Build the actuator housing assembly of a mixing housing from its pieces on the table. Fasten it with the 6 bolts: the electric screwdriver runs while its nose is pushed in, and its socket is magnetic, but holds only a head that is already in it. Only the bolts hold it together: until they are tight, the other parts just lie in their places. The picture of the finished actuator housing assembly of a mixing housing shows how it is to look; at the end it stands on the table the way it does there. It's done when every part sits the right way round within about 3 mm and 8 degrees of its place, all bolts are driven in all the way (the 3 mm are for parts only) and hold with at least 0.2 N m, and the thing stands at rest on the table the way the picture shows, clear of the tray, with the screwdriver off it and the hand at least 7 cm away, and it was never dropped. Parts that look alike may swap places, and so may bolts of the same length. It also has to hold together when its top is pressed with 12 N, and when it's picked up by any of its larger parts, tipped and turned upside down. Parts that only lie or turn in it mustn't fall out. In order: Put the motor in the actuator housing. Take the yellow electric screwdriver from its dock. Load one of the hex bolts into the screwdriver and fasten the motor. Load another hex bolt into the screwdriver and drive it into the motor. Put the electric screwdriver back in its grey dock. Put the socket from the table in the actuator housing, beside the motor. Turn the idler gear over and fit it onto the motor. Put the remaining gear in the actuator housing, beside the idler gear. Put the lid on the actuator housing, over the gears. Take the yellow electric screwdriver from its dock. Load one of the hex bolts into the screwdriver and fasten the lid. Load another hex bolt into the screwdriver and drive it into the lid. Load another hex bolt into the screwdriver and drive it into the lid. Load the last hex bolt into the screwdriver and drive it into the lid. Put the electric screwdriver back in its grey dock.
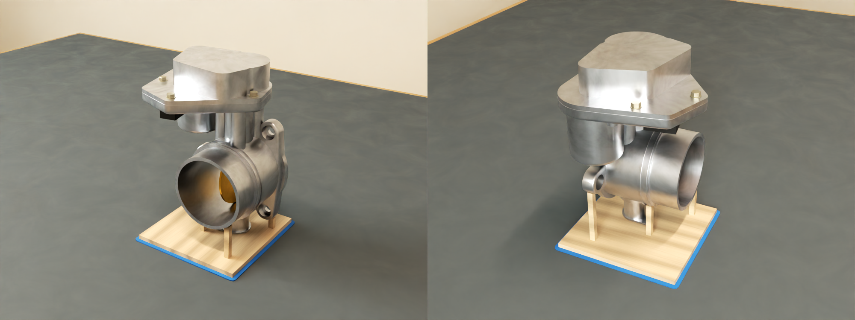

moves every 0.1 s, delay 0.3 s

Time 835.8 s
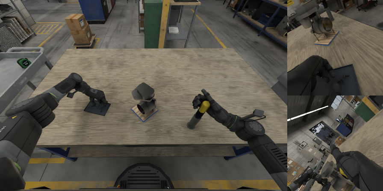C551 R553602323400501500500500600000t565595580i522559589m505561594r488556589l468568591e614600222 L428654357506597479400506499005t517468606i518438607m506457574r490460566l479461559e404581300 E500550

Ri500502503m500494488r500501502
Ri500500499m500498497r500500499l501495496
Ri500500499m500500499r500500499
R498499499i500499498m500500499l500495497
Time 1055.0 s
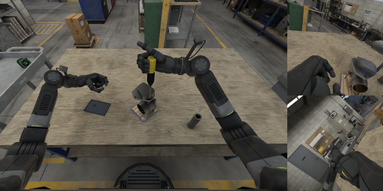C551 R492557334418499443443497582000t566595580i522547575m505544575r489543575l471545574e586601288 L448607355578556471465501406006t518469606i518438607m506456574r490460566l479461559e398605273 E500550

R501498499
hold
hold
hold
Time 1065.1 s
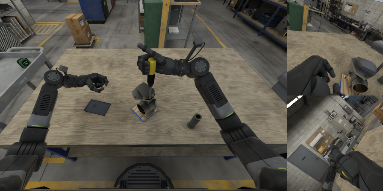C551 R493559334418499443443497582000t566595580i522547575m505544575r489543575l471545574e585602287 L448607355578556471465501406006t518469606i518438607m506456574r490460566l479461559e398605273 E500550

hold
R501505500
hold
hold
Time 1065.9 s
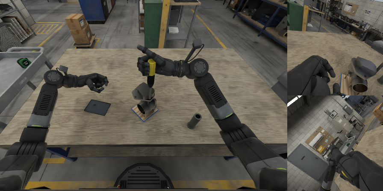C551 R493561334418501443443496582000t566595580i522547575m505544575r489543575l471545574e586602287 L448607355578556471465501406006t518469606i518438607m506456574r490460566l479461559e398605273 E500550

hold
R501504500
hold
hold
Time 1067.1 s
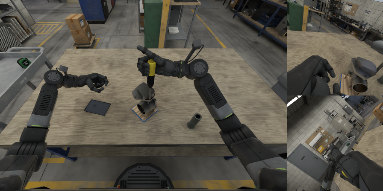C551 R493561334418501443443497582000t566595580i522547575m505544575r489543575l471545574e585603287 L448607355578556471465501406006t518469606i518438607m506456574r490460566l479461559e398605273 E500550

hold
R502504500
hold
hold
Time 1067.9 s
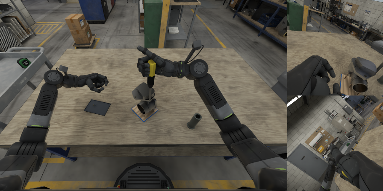C551 R493562334418500443443497582000t566595580i522547575m505543575r489542574l471545574e585603286 L448607355578556471465501406006t518469606i518438607m506456574r490460566l479461559e398605273 E500550

hold
hold
hold
Re483513494
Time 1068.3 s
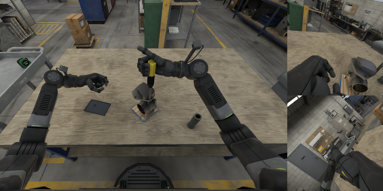C551 R493562334418500443443497582000t566595580i522547575m505544575r489542575l471545574e585603286 L448607355578556471465501406006t518469606i518438607m506456574r490460566l479461559e398605273 E500550

hold
hold
hold
hold
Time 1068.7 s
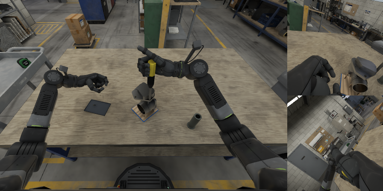C551 R493562334418501443443496582000t566595580i522547575m505543575r489542575l471544574e584604286 L448607355578556471465501406006t518469606i518438607m506456574r490460566l479461559e398605273 E500550

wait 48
R501501500
R501497499
R501492499
R502489499
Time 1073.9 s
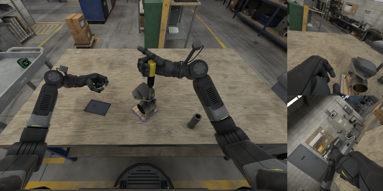C551 R493562334418500443443496582000t566594580i522547575m505543575r489542574l471544574e581606286 L448607355578556471465501406006t518469606i518438607m506456574r490460566l479461559e398605273 E500550

R502481499
R501473498
R498468501l500500498
R494466507
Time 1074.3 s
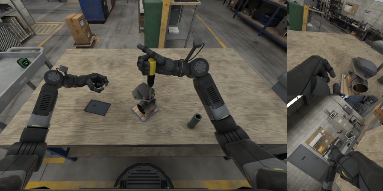C551 R493558334418499443443497582000t566595580i522547575m505543575r489542574l471544574e581604287 L448608355578556471465500406006t518469606i518438607m506456574r490460566l479461559e398605272 E500550

R490467515
R487473520
R486479520
R489486516
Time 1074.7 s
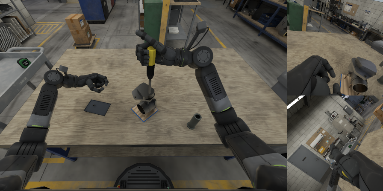C551 R491546337418499443443497582000t566595580i522547575m505543575r489542574l471544574e579598295 L448607355578556471465501406006t518469606i518438607m506456574r490460566l479461559e398605273 E500550

R493490510
hold
hold
hold
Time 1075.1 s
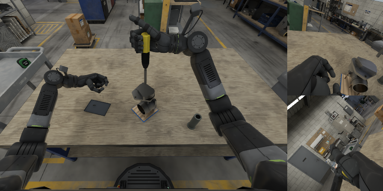C551 R486540344418499443443497582000t566595580i522547575m505543575r489542574l471544574e574592301 L448608355578556471465501406006t518469606i518438607m506456574r490460566l479461559e398605272 E500550

hold
hold
hold
L501498499
Re501502504 Le499504502
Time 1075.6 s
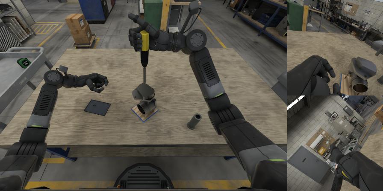C551 R486540344418499443443497582000t566595580i522547575m505543575r489542574l471544574e574592301 L448608355578556471465501406006t518469606i518438607m506456574r490460566l479461559e398605272 E500550

R501497499
Re501506508 L501498499e497511504
Re501506510 Le496512506
Re502511513 Le494518507
R502499498e502514516 Le491522509
Re502511517 Le492520510
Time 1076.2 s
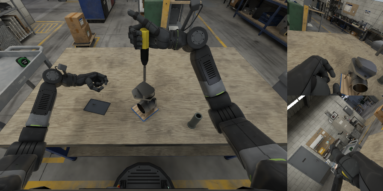C551 R486537344418499443443497582000t566595580i522547575m505543575r489542574l471544574e574591302 L448605355578556471465501406006t518469606i518438607m506456574r490460566l479461559e398605273 E500550

Re502510516 Le493520510
R501497498e501510516 Le494520510
Re500510515 Le494519511
Re500509515 Le494518511
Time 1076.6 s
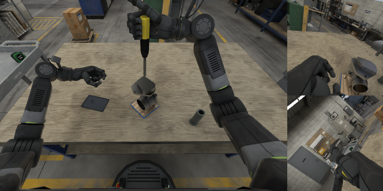C553 R486527341418499443443497582000t566595580i522547575m505543575r489542574l471544574e574585305 L448595352578556471465500406006t518469606i518438607m506456574r490460566l479461559e395602273 E500550

Re500509515 Le495517511
R501498499e500508514 Le495516511
Re500508513 Le496515510
R501499499e500507511 L501499499e497514510
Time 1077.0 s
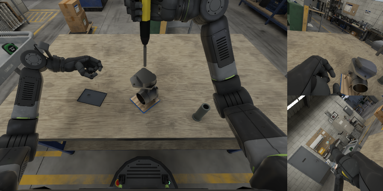C555 R486516336418500443443497582000t566595580i522547575m505543575r489542574l471544574e574578306 L448584347578556471465501406006t518469606i518438607m506456574r490460566l479461559e393599272 E500550

Re500507511 Le496512509
Re500508511 L501502498e495514509
R501498499 Le495509508
L501502499
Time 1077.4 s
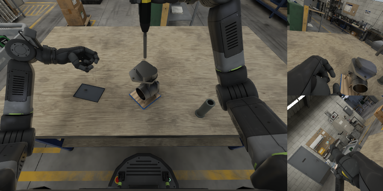C557 R486510333418500443443497582000t566595580i522547575m505543575r489542574l471544574e574574306 L448577344578556472465501406006t518469606i518438607m506456574r490460566l479461559e392596272 E500550

L501498499
hold
hold
hold
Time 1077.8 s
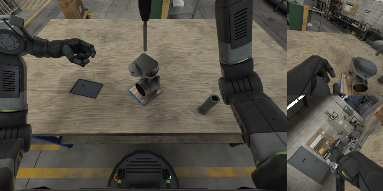C558 R486504330418499443443497582000t566595580i522547575m505543575r489542574l471544574e573569306 L448572341578556471465500406006t518469606i518438607m506456574r490460566l479461559e390593271 E500550

hold
L501500500
hold
hold
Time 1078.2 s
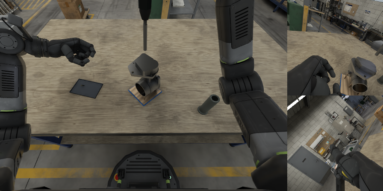C558 R486504330418499443443497582000t566595580i522547575m505543575r489542574l471544574e573570306 L448572341578556471465501406006t518469606i518438607m506456574r490460566l479461559e390593271 E500550

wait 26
Lt500499501
L500500500501503501500t500499500i500501500
L499501500503507503500t500496499i500503499m500500498r500500498l500500499
L496504501506513506500t500495498i501505498m500500497r500500497l500500497
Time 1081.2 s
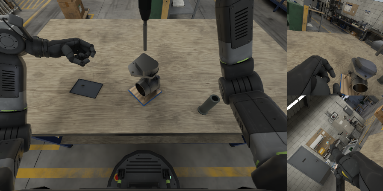C558 R486504330418499443443497582000t566595580i522547575m505543575r489542574l471544574e573570306 L448572341578556471465501406006t518469606i518438607m506456574r490460566l479461559e390593271 E500550

L494505502508517508500t500495498m500500497r500500497
L493508503509522510500t500502501i500498501m500501500r500500499l501500500
L493509503510525510500i499497502m500500502r500500502l500500502
L492511503511526510500
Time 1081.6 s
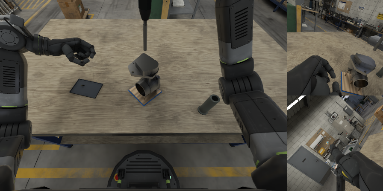C558 R486504330418499443443497582000t566595580i522547575m505543575r489542574l471544574e573570306 L447574341571561466454503411001t518464605i519441606m506456571r490460564l479460557e391592273 E500550

L492511503511527509500m500500502r500500502l500500502e504478522
L491512503511527509500e499473519
L491511502511527508500r500500501e498471517
L491511502511528506500e500472516
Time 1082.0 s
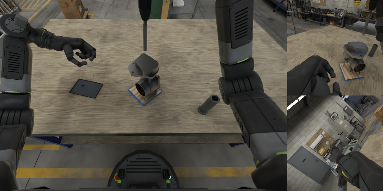C558 R486504330418499443443497582000t566595580i522547575m505543575r489542574l471544574e573570306 L442579343546576454424506435004t518467606i518439608m507457573r490460565l479461559e394583284 E500550

L491512502511529505500e503472517
L491513502510528505500e505474516
L491512502510529504500e508475515
L490513501509529503500e509477515
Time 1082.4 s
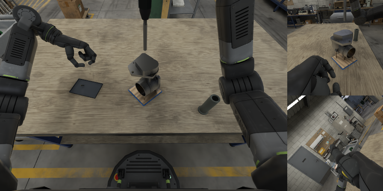C558 R486504330418499443443497582000t566595580i522547575m505543574r489542574l471544574e573569306 L438583343524584452407506464004t518467606i518439608m507457574r490460566l479461560e393574288 E500550

L489513501509529502500e509479514
L488515501508529501500e509479512
L487515501508530500500e509477512
L487516500507530499500e510475511
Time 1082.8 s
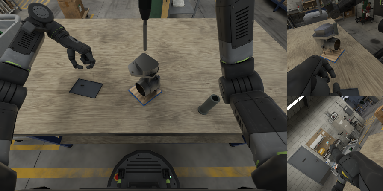C558 R486504330418499443443497582000t566595580i522547575m505543574r489542574l471544574e573569306 L433589345503591458400504502004t518467606i518439608m507457574r490460566l479461560e395565294 E500550

L487517500507530499500e511476511
L486518501506530498500e513479511
L484519502505530497500e514484511
L482520502505529495500e514490510
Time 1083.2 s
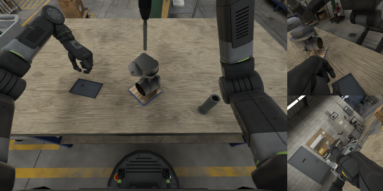C558 R486504330418499443443497582000t566595580i522547575m505543574r489542574l471544574e573570306 L427597346487595471411502545004t518467606i518439608m507457574r490460566l479461560e399554299 E500550

L482521502505528495500
L486525501504521496500e512504506
L492531500502512498500
L497530500
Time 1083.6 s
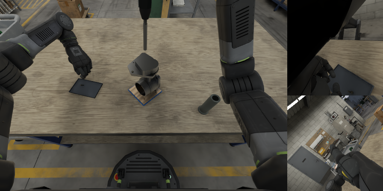C558 R486504330418499443443497582000t566595580i522547575m505543574r489542574l471544574e573569305 L419605347484597483434502575004t518467606i518439608m507457574r490460566l479461560e403550302 E500550

L501524499500501500500
L501515498
hold
hold
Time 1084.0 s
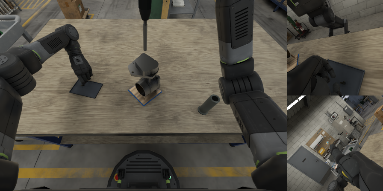C558 R486504330418499443443497582000t566595580i522547575m505543574r489542574l471544574e573570306 L417616348484598486443502582004t518467606i518439608m507457574r490460566l479461560e406553303 E500550

L501498499
hold
Rt498501500
Ri500500496
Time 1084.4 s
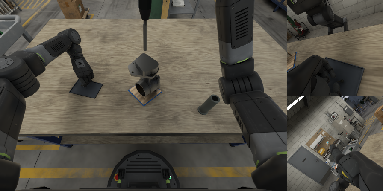C558 R486504330418499443443497582000t566595580i522547575m505543574r489542574l471544574e573570306 L417619348484598486443502582004t518467606i518439608m507457574r490460566l479461560e407556303 E500550

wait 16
L500500497
L498502495
L496505495
L497506496
